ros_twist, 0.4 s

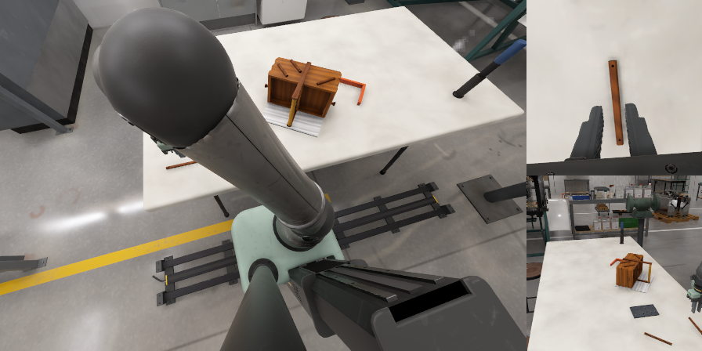R 388 320 91, 0 0 -100, -100 3 0, 22. Base. Camera -11 134 627, 39 -11 -91, -28 -96 0

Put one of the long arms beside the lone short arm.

twist: {linear: {x: 0.002, y: 0.027, z: -0.134}, angular: {x: 0.00, y: 0.00, z: 0.00}}
gripper: {position: 0.022}
cmd_vel: {linear: {x: 0.000, y: 0.000}, angular: {z: 0.000}}
